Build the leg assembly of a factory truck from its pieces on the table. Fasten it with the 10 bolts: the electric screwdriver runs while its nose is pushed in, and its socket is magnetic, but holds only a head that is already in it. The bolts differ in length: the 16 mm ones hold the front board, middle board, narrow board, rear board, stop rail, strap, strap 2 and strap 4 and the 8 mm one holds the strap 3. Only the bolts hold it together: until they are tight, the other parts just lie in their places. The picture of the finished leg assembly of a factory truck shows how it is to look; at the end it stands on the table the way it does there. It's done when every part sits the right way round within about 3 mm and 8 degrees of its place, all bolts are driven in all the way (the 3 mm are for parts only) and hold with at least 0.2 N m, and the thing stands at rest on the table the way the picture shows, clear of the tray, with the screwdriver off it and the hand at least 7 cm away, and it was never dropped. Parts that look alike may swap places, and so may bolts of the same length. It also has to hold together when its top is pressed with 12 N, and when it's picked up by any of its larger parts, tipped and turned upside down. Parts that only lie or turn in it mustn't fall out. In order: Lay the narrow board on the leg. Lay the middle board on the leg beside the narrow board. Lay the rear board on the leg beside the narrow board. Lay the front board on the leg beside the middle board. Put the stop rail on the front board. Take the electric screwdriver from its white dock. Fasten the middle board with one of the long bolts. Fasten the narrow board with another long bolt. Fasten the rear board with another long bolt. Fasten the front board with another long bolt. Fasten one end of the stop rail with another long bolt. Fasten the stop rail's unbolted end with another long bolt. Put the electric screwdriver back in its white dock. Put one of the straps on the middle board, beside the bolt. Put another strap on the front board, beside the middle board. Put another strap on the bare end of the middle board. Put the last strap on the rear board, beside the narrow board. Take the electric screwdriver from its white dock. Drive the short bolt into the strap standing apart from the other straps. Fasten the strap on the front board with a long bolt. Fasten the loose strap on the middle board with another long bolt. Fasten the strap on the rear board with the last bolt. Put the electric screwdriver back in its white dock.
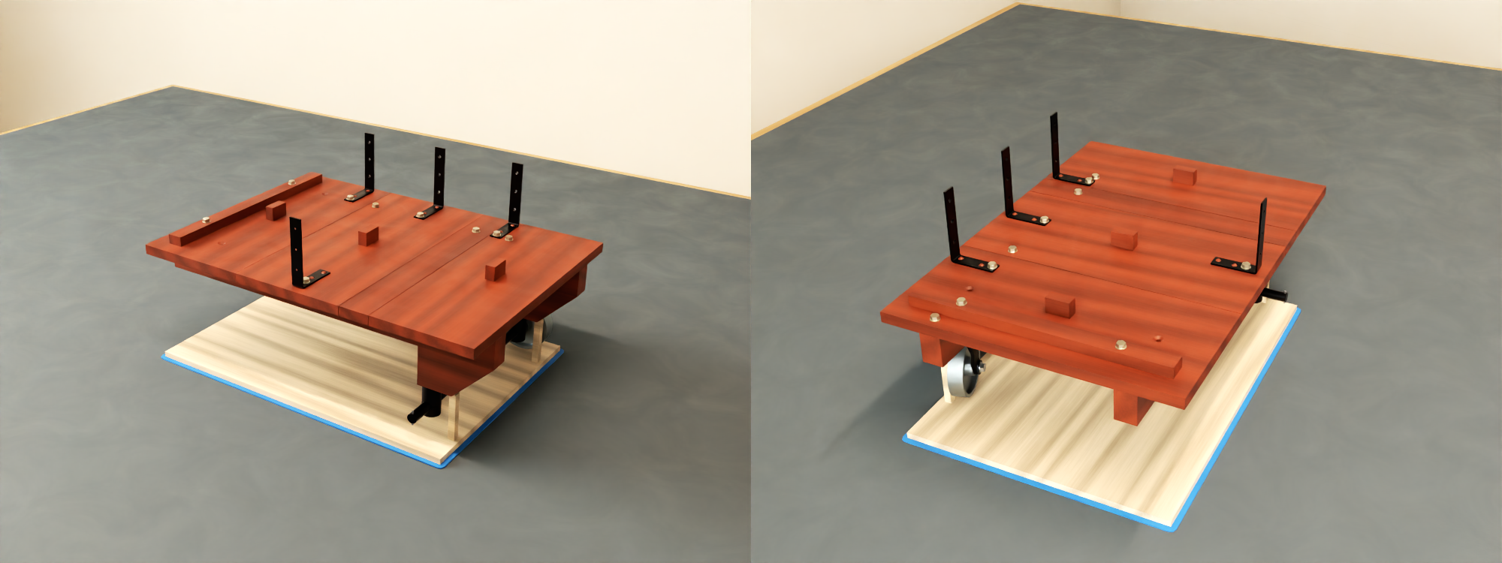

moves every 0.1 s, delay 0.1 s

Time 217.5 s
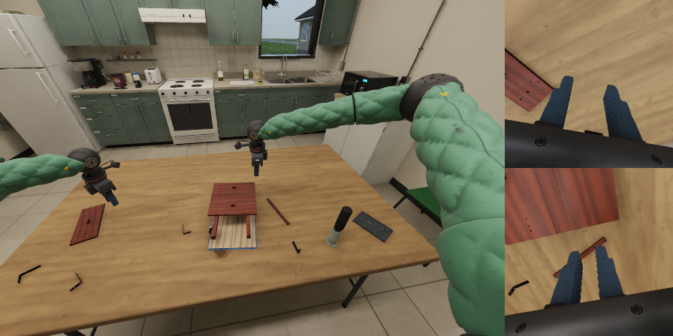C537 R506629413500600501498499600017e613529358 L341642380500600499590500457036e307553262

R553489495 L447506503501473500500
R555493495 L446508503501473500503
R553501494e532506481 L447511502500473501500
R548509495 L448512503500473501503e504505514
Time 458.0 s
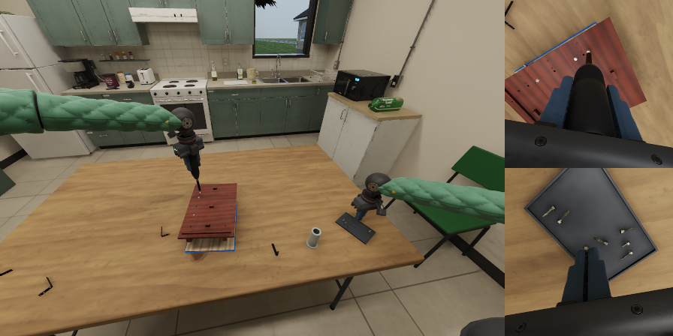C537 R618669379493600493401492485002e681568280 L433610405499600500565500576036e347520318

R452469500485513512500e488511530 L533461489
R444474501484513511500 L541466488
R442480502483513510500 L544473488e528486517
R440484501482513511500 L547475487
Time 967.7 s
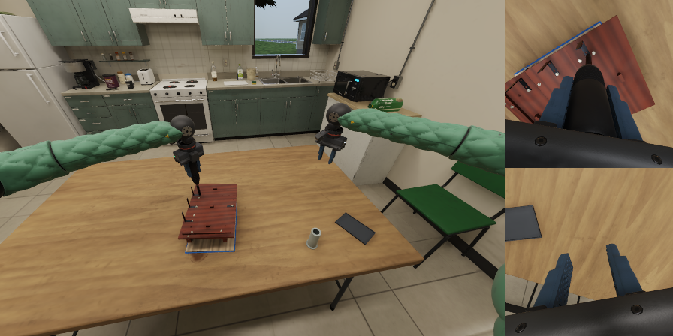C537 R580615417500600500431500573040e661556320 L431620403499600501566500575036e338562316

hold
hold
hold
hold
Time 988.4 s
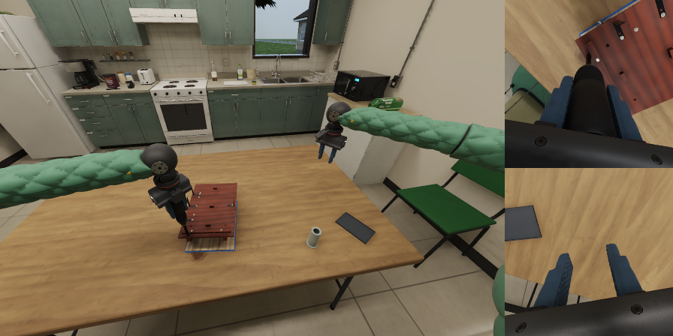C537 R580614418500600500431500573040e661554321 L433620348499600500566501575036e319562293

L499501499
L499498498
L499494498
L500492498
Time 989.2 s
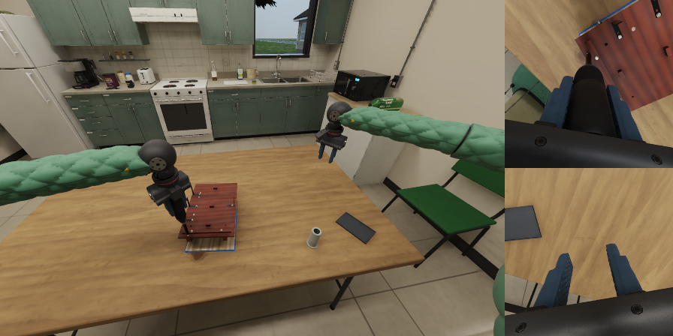C537 R580613417500600500431500573040e662554320 L433616348499600500566501575036e319561292

hold
L499497499
hold
hold
hold
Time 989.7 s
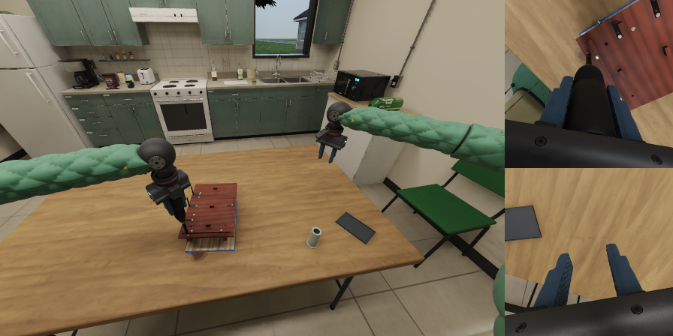C537 R580613418500600500431500573040e662554320 L433615348499600500566501575036e319561292

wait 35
L499496499
L500490499e502495504
L503483499
L512475499
L522470500
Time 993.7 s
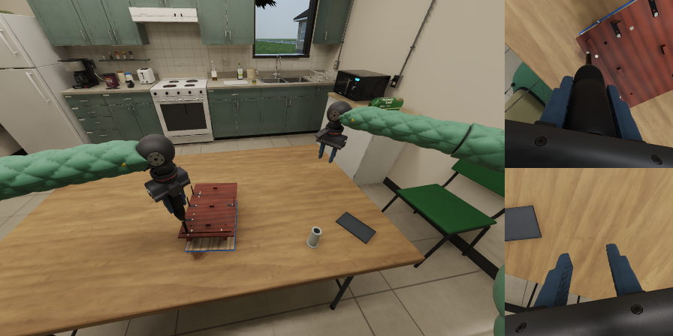C537 R580613417500600500431500573040e662554320 L434610348499600500566500575036e321557294

L535471501
L544478501e532490542
L550484501
L551488501
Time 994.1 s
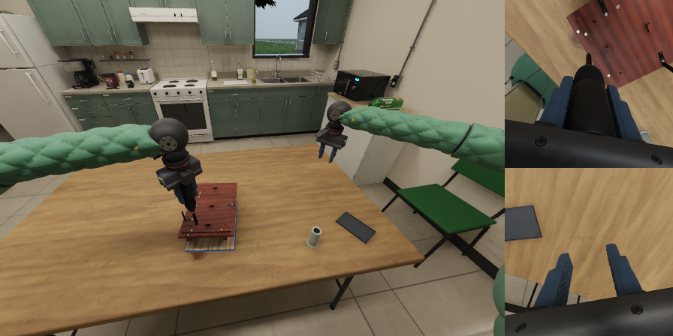C537 R580614418500600500431500573040e661554320 L449602349499600500566501575036e333553310

L552493501
L552493502e545497541
Re496503506 L552494502
L553494502
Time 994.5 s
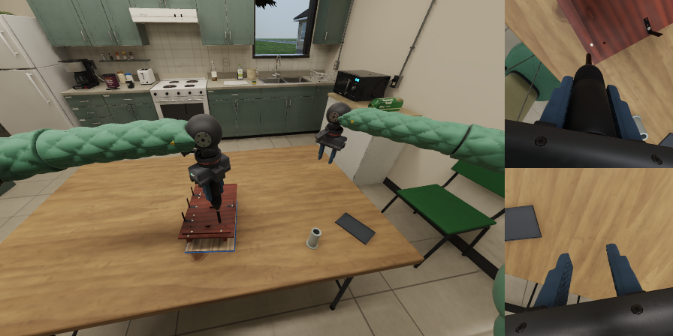C537 R580613417500600500431500573040e661554320 L471598349499600500566501575036e350550326

L552494501
L551499500
L550498501
L551499502
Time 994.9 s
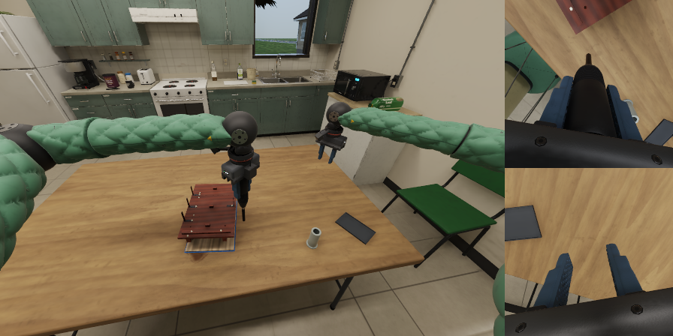C537 R580614417500600500431500573040e661554320 L493599350499600500566501575036e371549339

L550500502
L552500502
L551501501
L550502501
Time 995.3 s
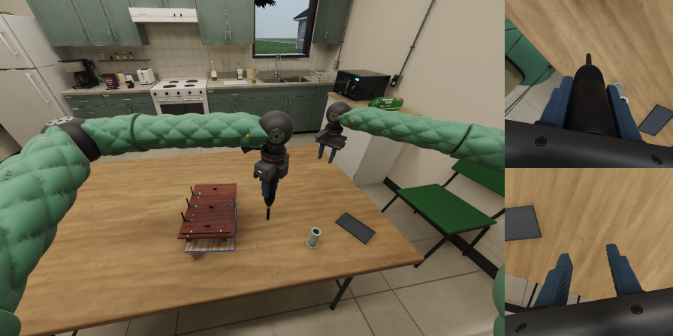C537 R579614417500600500431500573040e660554320 L514599351499600500566501575036e392550348

L551504501
L552505502
L552507501
L550509501
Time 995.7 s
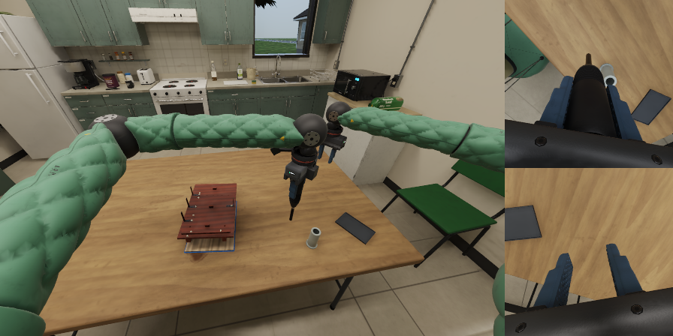C537 R579614417500600500431500573040e660554320 L536602352499600500566501575036e413551353

L547515501
L543520501
L532527501
L521530500
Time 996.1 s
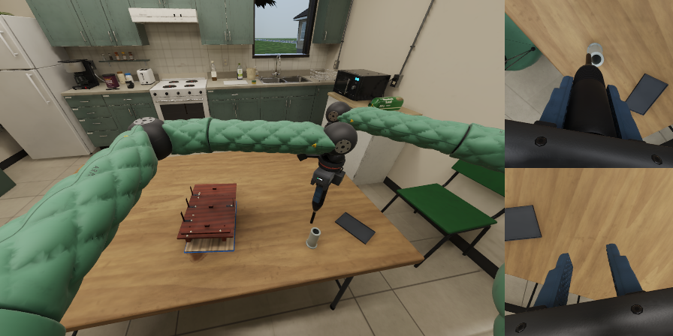C537 R579614417500600500431500573040e660554320 L556610353499600500566501575036e431556354

L508524500
L501516499
L498507499
hold
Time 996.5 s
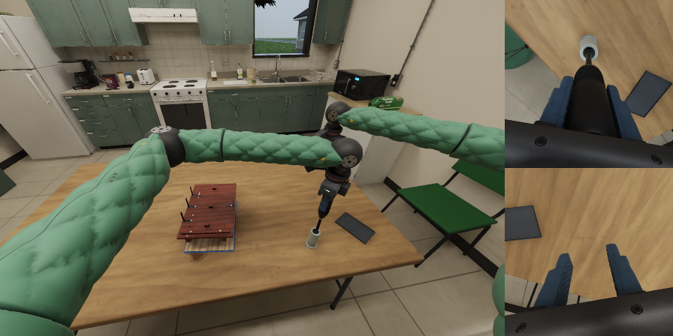C537 R579614417500600500431500573040e660554320 L559620353499600500566501575036e433560354

hold
hold
hold
hold
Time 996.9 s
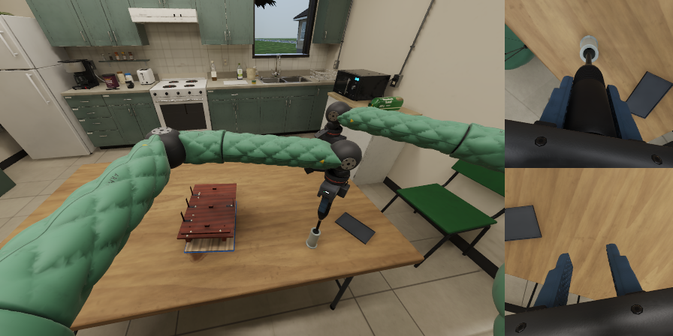C537 R579614417500600500431500573040e660554320 L559621353499600500566500575036e433560354

hold
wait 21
L499498499
L499504499
L500511499
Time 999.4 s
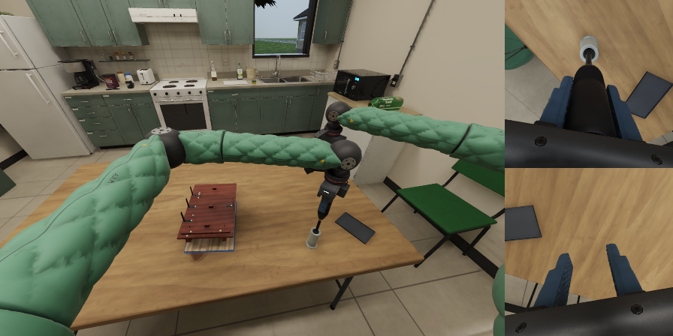C537 R579614417500600500431500573040e660554320 L559621353499600500566500575036e433561354

L500521499
L499529499
L498534499
L499532499
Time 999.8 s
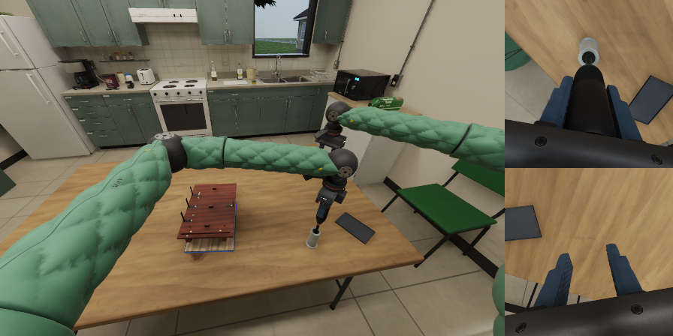C537 R579614417500600500431500573040e660554320 L559632354499600500566501575036e433567354

L499526498
L499519498
L499512499
L499509499
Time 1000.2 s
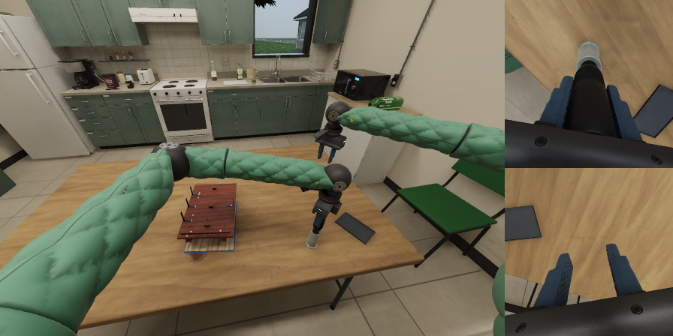C537 R579614417500600500431500573040e660554320 L559643354499600500566500575036e434573353

hold
L499499499
hold
hold
hold
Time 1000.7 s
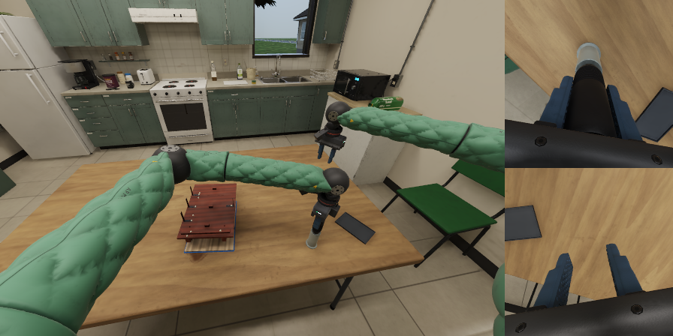C537 R579614417500600500431500573040e660554320 L559645354500600500566500575036e434574353

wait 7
L499497499501500500528
L499499499
L499499499500500501500
hold
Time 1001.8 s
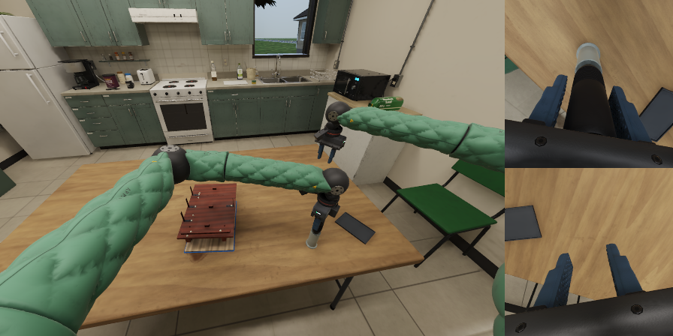C537 R579614417500600500431500573040e660554320 L559645354499600500566500575064e434574353

hold
L499494498
L499488498
L499482499
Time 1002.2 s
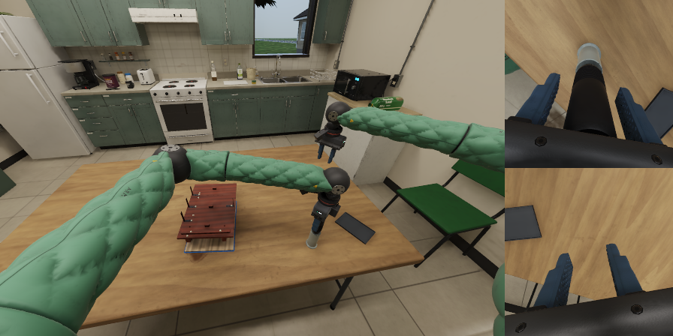C537 R579614417500600500431500573040e660554320 L559643354499600500566501575064e434573353

L499480499
L500478499
L500478499
L500477499
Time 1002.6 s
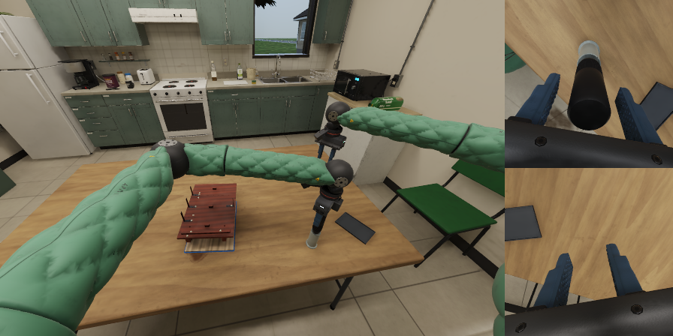C537 R579614417500600500431500573040e660554320 L559635354499600500566501575064e434568354

L499477499
L499478499
L499477499
L499477498
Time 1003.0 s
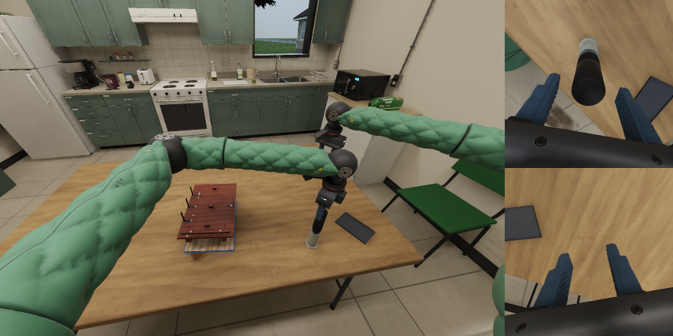C537 R579614417500600500431500573040e660554320 L559626354499600500566501575064e433564354

L499477498
L500478499
L500478499
L494475499
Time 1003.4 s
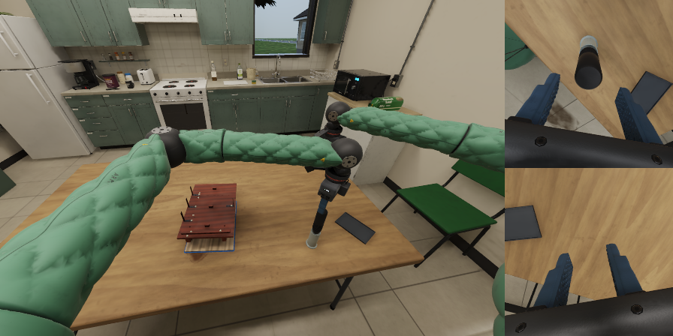C537 R579614417500600500431500573040e660554320 L560617354499600500566501575064e433559355

L486471498
L472471498
L458478498
L448484498
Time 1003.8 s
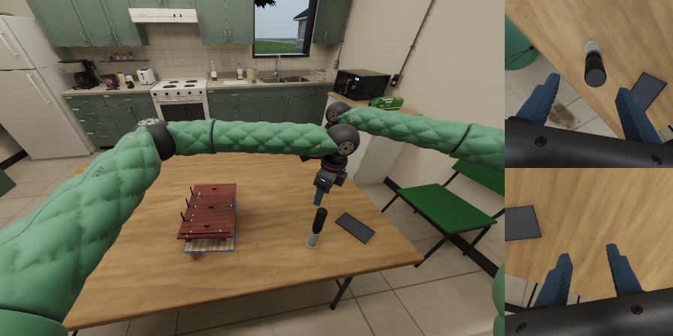C537 R579614417500600500431500573040e659554320 L549607354499600500566500575064e422553354

L444490497
L445494497500500500500
L444496497
L444498497
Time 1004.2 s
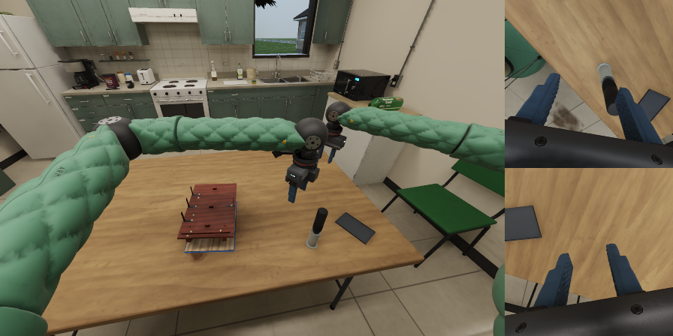C537 R579614417500600500431500573040e660554320 L526604353500600501566500575064e400552351

L445499497
L445499498
L445500498
L445501498
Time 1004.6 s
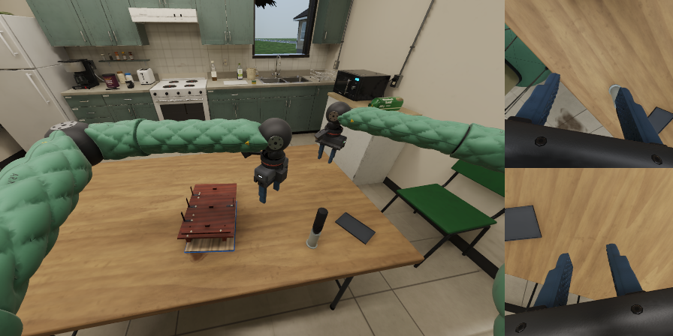C537 R579614417500600500431500573040e660554320 L504604353500600501566500575064e378553343

L445502498
L445503498
L446503497e454503471
L445503497
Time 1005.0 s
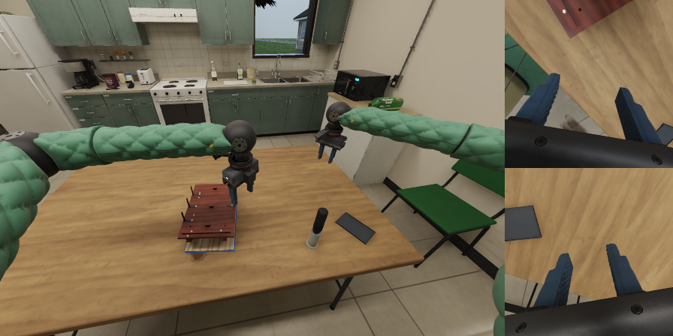C537 R580614417500600500431500573040e661554320 L481606353500600500566500575064e357555331

L444503497
L443505497
L444505498
L446505498e462503462
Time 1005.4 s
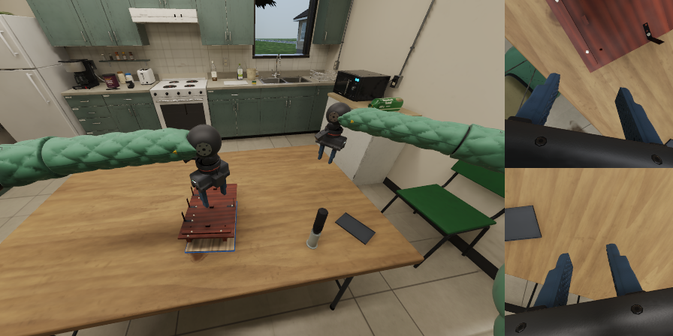C537 R580614417500600500431500573040e661554320 L459609352500600500566500575064e338556316

L445506498
L445506497
L445505497
L445507497e471503457
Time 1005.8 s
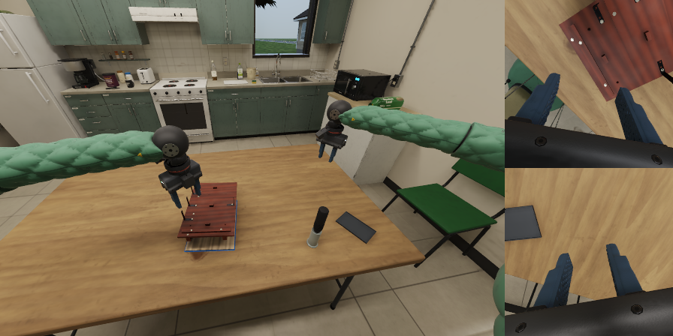C537 R580612417500600500431500573040e661554320 L436610352499600500566500575064e322556297

L445507498
L445508498
L446511497
L446512498
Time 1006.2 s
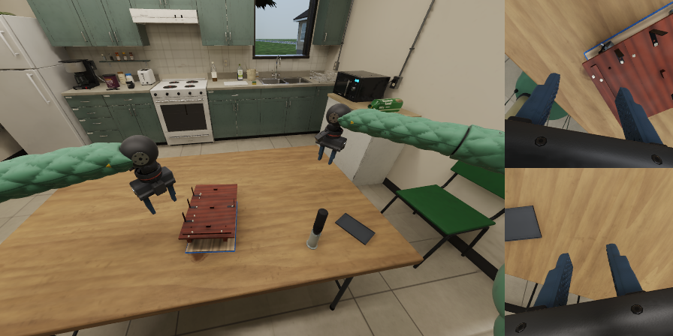C537 R580615418500600500431500573040e662555320 L414616352499600500566500575064e311559278

L447514498e484502462
L449518497
L452522497
L462527498
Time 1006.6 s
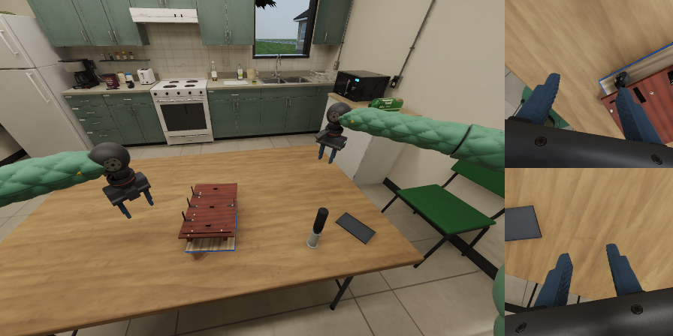C537 R580614418500600500431500573040e662554320 L392623351499600500566500575064e305560260

L475531499
L487528499
L495522498
L499512499
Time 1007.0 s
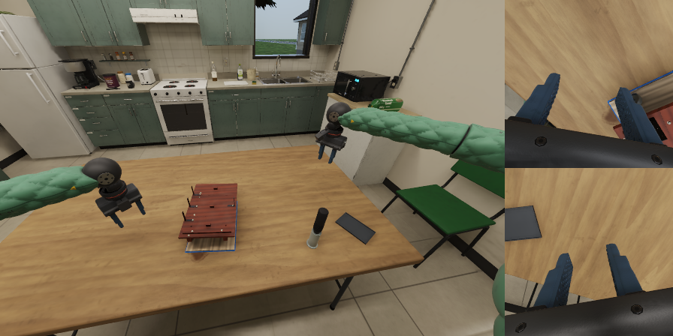C537 R580614418500600500431500573040e662554321 L385635351499600500566500575064e304563256

hold
hold
hold
hold
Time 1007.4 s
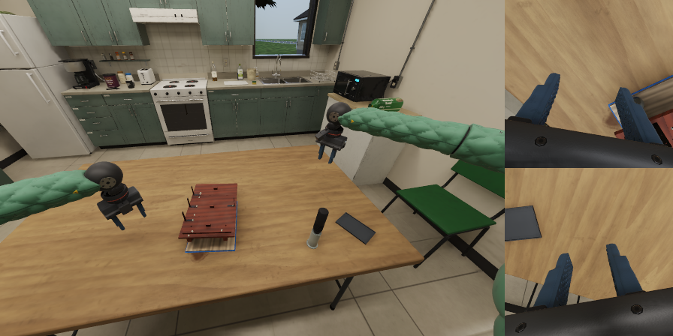C537 R580614418500600500431500573040e662554320 L385636351499600500566500575064e304564256

hold
hold
hold
hold
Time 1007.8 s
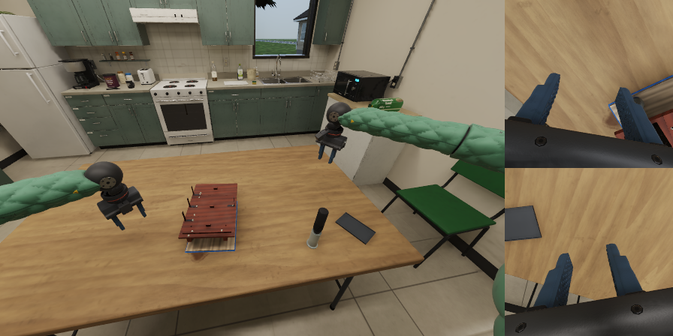C537 R580614418500600500431500573040e662554320 L385636351499600500566500575064e304564256

hold
hold
hold
hold
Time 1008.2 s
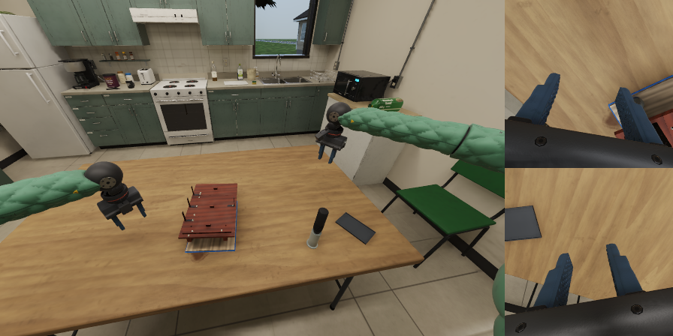C537 R580614418500600500431500573040e662554320 L385636351499600500566500575064e304564256

done
